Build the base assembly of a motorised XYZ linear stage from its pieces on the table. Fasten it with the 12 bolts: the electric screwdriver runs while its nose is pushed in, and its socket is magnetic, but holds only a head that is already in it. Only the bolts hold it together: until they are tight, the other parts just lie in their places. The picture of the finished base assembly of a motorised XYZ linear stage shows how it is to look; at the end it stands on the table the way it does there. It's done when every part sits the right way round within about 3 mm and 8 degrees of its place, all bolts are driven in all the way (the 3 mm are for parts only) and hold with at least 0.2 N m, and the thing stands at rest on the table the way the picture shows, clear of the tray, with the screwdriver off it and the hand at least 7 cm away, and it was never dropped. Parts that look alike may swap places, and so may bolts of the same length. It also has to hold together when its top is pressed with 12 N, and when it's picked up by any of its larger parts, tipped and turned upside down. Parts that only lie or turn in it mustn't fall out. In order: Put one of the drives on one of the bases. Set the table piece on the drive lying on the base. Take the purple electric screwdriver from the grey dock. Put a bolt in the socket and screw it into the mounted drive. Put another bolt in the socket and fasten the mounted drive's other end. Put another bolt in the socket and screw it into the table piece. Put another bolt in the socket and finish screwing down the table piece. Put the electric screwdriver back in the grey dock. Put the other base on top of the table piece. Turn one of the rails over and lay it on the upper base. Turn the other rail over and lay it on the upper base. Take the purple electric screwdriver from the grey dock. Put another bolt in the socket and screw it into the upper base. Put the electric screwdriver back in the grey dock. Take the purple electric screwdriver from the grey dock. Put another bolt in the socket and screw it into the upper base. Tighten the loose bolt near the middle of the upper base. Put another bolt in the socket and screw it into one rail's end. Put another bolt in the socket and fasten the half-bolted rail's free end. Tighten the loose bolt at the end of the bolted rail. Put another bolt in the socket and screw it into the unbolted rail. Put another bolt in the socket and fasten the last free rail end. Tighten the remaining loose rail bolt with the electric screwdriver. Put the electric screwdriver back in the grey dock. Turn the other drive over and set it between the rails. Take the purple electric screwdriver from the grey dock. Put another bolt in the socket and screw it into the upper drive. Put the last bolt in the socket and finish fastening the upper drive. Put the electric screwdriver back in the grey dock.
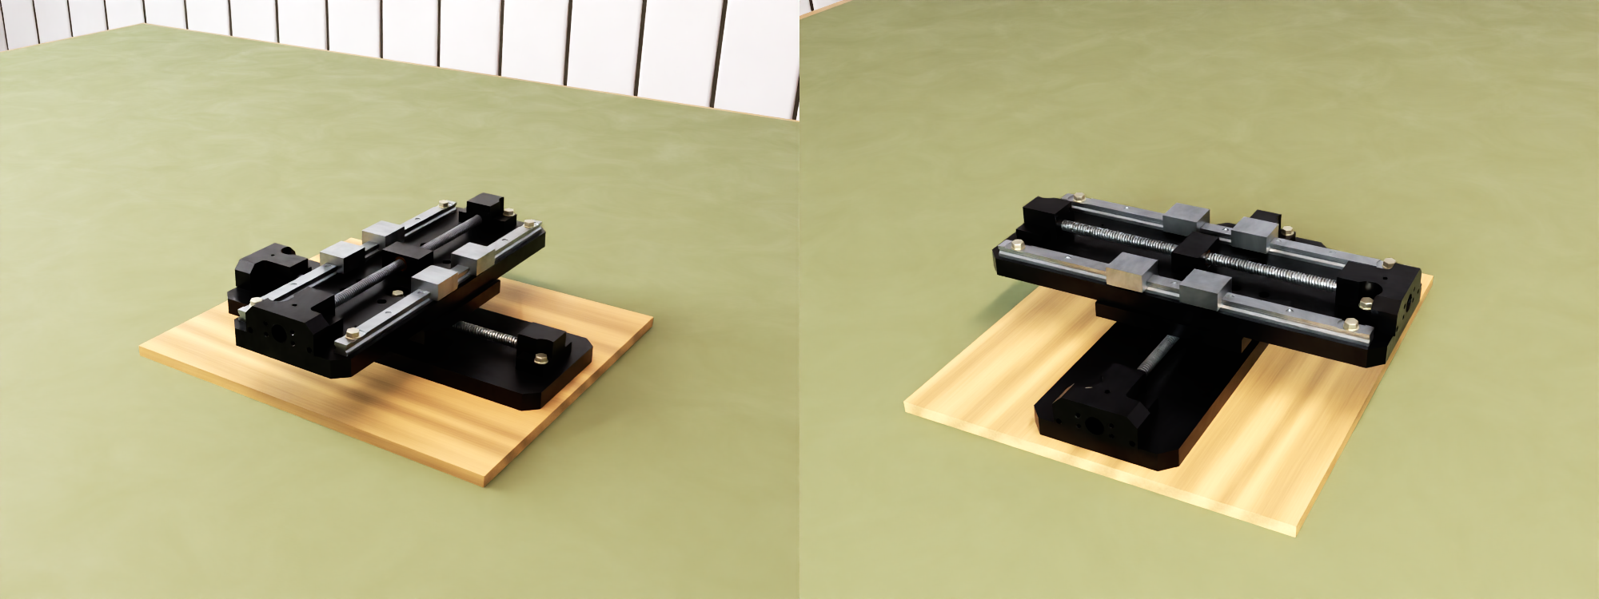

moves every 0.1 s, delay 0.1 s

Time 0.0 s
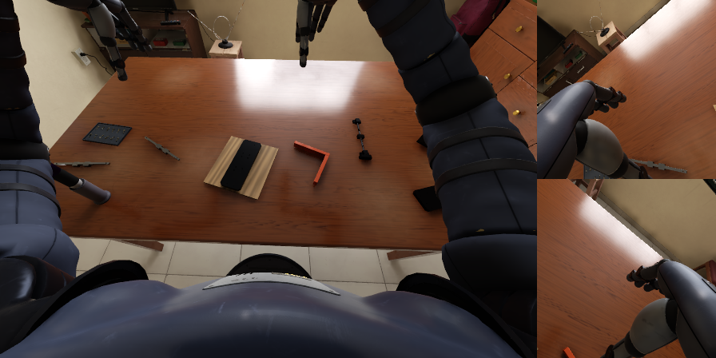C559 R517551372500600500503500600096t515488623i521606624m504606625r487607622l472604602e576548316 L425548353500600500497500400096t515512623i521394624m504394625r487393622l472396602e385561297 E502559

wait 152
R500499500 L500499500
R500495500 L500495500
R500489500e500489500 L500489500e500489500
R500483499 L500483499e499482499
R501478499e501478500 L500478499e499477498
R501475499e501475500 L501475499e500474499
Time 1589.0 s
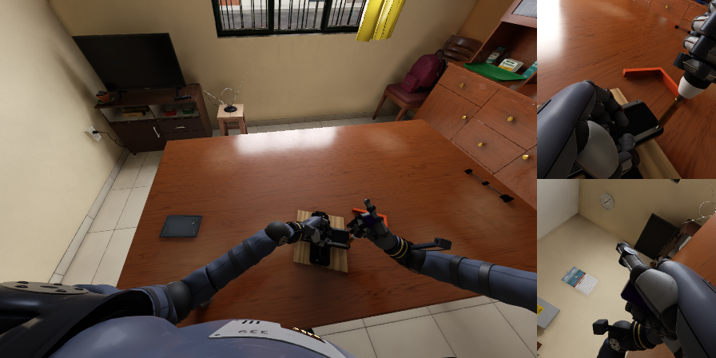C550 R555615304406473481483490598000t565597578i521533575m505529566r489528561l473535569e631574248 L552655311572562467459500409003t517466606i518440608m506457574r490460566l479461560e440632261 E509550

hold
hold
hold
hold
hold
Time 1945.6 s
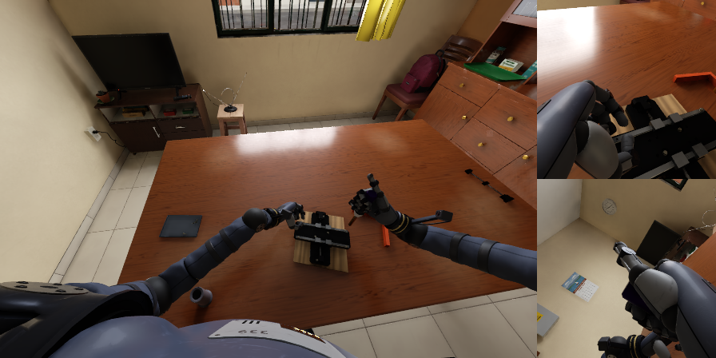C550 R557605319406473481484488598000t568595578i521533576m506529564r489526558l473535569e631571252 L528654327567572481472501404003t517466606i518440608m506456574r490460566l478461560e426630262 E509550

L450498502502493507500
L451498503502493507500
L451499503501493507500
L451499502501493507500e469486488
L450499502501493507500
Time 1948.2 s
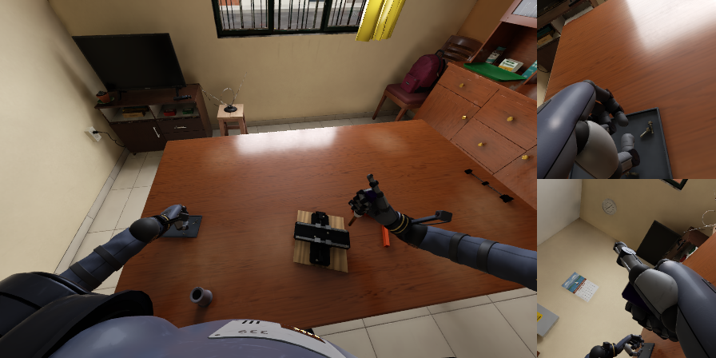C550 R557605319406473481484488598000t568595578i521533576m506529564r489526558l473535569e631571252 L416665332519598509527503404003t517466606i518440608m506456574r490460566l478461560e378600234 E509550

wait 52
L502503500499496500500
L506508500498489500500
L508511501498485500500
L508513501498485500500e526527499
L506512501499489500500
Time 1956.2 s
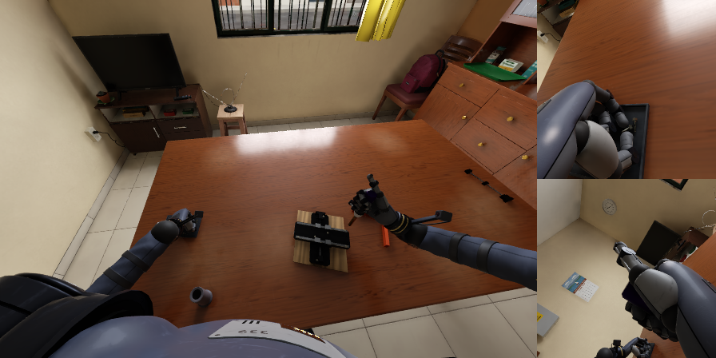C550 R557605319406473481484488598000t568595578i521533576m506529564r489526558l473535569e630571253 L420673333517598510548501412000t518463605i519443606m506456573r490460565l479461559e391614233 E509550

L500499500t500497499i500503499m500500497r500500497
L500500500t500498500i500502500m500500497r500500497l500500498
L500504500t500498500i500502500m500500497r500500497l500500498
L501505500t500497500i500503500m500500497r500500497l500500498
Lt500498500i500502500m500500497l500499498
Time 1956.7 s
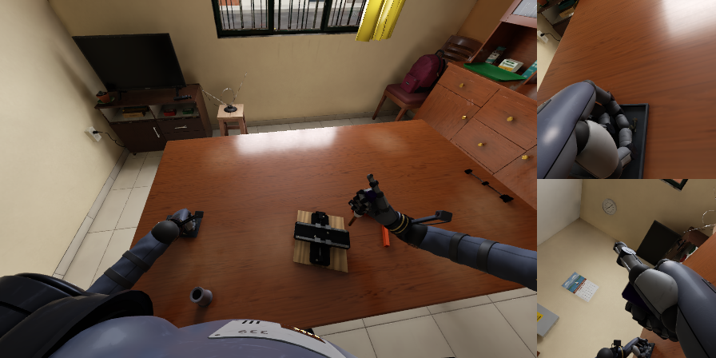C550 R557605319406473481484488598000t568595578i521533576m506529564r489526558l473535569e631571252 L420674333517598510548501412000t518460604i519446605m506456568r490460561l479460556e391614233 E509550

Lm500500497r500499497l500499498
L500504499t500497499i500503499m500500497l500499498
L500503499m500499498r500499498l500499498
Lm500499498r500499498l500499498
hold
Lr499499499
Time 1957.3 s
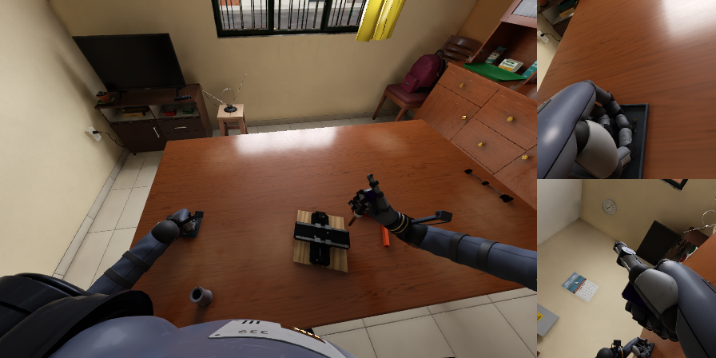C550 R557605319406473481484488598000t568595578i521533576m506529564r489526558l473535569e631571253 L420673333517598510548501412000t518460604i519446606m506455563r490458557l478458551e391614233 E509550

Lr499499499
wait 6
Le549531480
hold
Lt500497500
L499501499t500499501i500502500m500500502r500500501l501501501
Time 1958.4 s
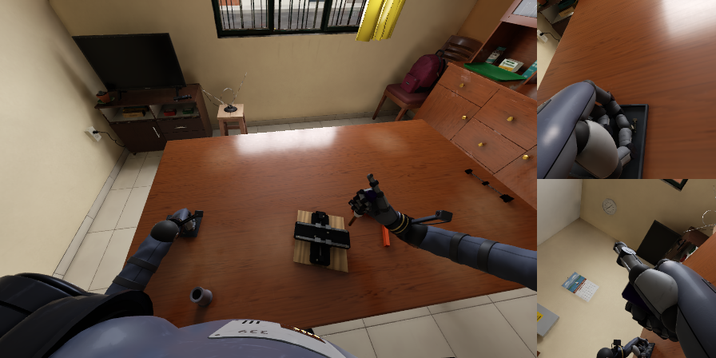C550 R557605319406473481484488598000t568595578i521533576m506529564r489526558l473535569e630571253 L420673333517598510548501412000t518460604i519446606m506455563r490457556l478458551e403621229 E509550

L499498500m500500503r500500502l501501502
L499493499t500499500r500501503
L500489499t500498499i500503499m500500502l500501502
L501491499t501497499
L500495500t501496498i501504498r500499500
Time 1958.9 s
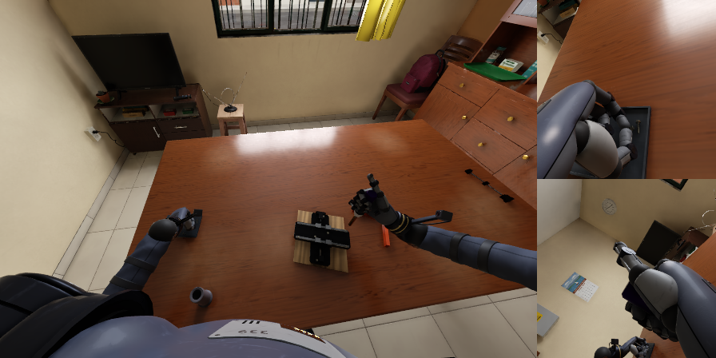C550 R557605319406473481484488598000t568595578i521533576m506529564r489526558l473535569e631571252 L420670333517598510548501412000t518460605i519447607m506456566r490458559l478459553e402621228 E509550

L500497500t501495498i501505498m500500499r500499499l500499499
Li501505497m500500498r500499498l501499498
Lr500499498
L500500500t501494497i501505497m500499498l500499499
hold
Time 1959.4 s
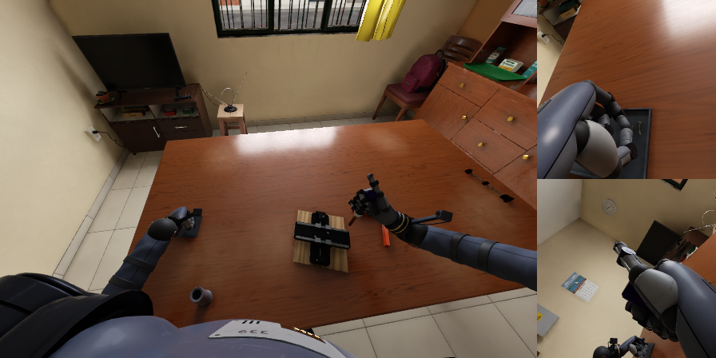C550 R557605319406473481484488598000t568595578i521533576m506529564r489526558l473535569e631571252 L420669333517598510548501412000t518460606i519447607m506456564r490457557l479459552e402621228 E509550

Lr500500499l500500499
Lt500494497
hold
hold
hold
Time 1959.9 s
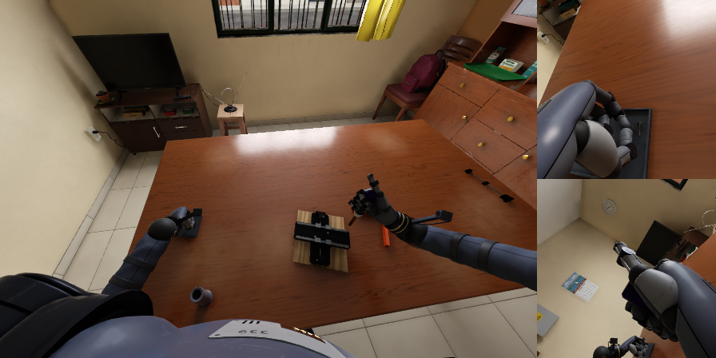C550 R557605319406473481484488598000t568595578i521533576m506529564r489526558l473535569e631571252 L420669333517598510548501412000t518459606i519447607m506455563r490457556l478458551e402621228 E509550

hold
hold
hold
hold
hold
hold
hold
hold
hold
hold
hold
hold
hold
hold
hold
hold
hold
hold
Lt501494496
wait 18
R499499499 L500498500
R496499498501499500500 L500495500
R490499496502497500500 L501492499500501499500
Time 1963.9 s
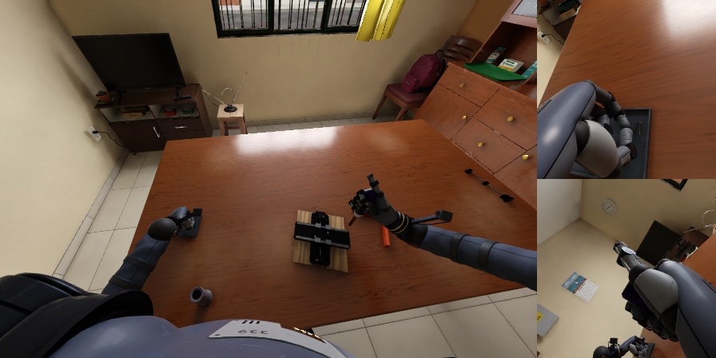C550 R557605319406473481484488598000t568595578i521533576m506529564r489526558l473535569e631571252 L420669333517598510548501412000t518459606i519447607m506455563r490457556l478458551e402621228 E509550

R484499495503496501500 L503491497500503497500
R479499492504495502500 L505490496501505496500
R475500490505493502500 L507489495502506495500
R473500488506493502500e491507515 L509488494502507493500i501505498
R473500487506493502500 L511487493502508492500
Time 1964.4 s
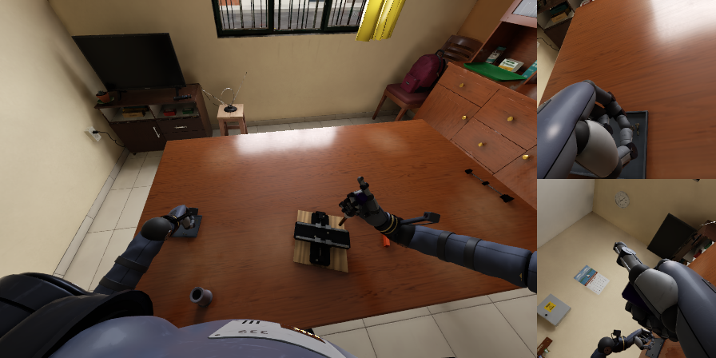C550 R549605315408472473478482596000t568595578i521533576m506529564r489526558l473535569e628574256 L422665332521597510544500410000t518459606i519447607m506455563r490457556l478458551e398618227 E509550

R472501487505493502500 L512487491502509492500
R471501488505493503500 L513487491503510492500
R471500488506492503500 L512488492503509492500
R471499489506492503500 L512490492502509492500
R472499489506493503500 L511493492501509492500
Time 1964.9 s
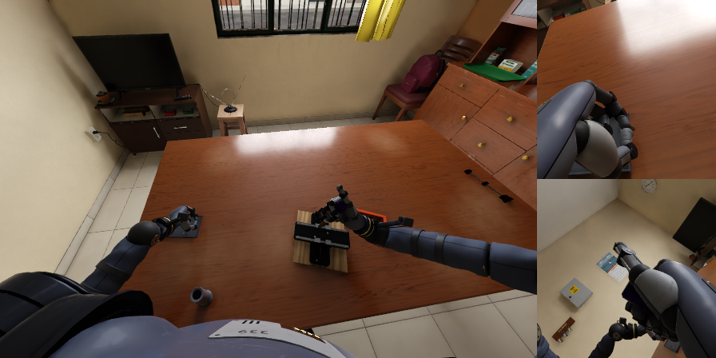C550 R533606308415470457465470589000t568595578i521533576m506529564r489526558l473535569e623580264 L430658327538592510527499404000t518459606i520447608m506455563r490457556l478458551e391611223 E509550

R472500488505493503500 L511494492501509492500
R472500488505493503500 L511496492501510491500
R472500488505493504500e483510518 L512497492500510491500
R472499489505493504500 L512499493500509492500
R471499490505493504500 L513499494500509492500
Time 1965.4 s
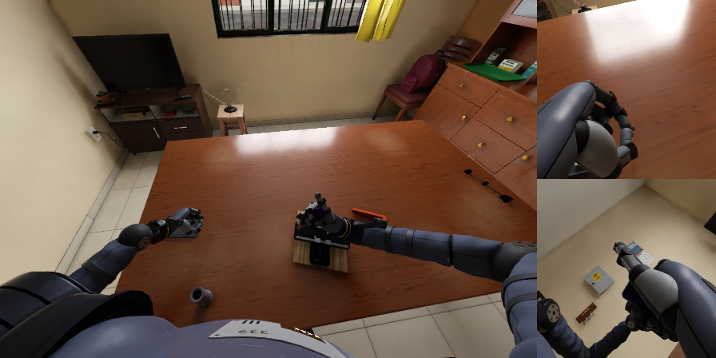C550 R518606301424469443456459580000t568595578i521533576m506528564r489526558l473535569e614586272 L437654323552585503510498400000t518459606i520447608m506455563r490457556l478458551e381601224 E509550

R471499490505493504500 L512500493500509491500
R471500488505493504500 L512501493499509491500
R472500488505493504500 L512501493499509492500
R472500488505493504500 L512500494499510492500
R472499488504493504500 L512500494499509492500
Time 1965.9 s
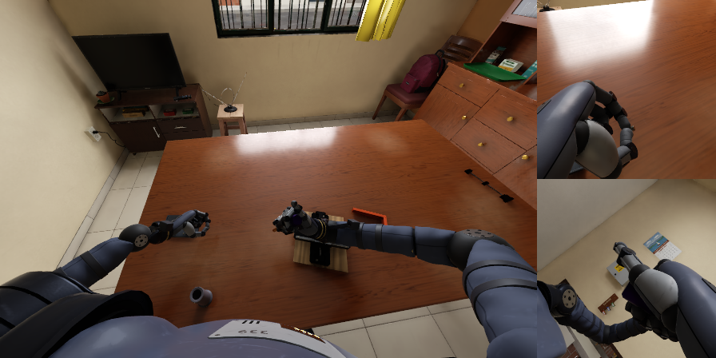C550 R505605295434468432451450571000t568595578i521533576m506528564r489526558l473535568e602592280 L443654319563577494494497400000t518459606i520447608m506455563r490457556l478458551e373592233 E509550

R472499488504493504500 L512501494498509492500
R472499488504493505500 L513501492498509492500
R471500488504493505500 L513500492498509492500
R472500489504493505500 L513500493497509492500
R473501489504494504500e468506510 L513501493497510492500
